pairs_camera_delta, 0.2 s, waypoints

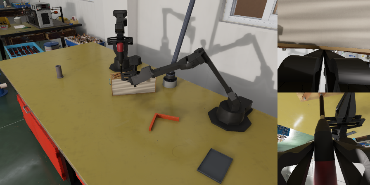R -105 -219 1153, 5 94 -34, 100 -3 6, 36. L -32 -109 1239, -7 -21 98, -100 3 -6, 0. Camera 664, 1 -86 -50

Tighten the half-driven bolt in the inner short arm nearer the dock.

R: position x=+0 y=+3 z=+2 rotation rx=+0.4 ry=+0.0 rz=+0.6 grip=-10 | L: position x=+0 y=+0 z=+0 rotation rx=-0.8 ry=+0.2 rz=-0.2
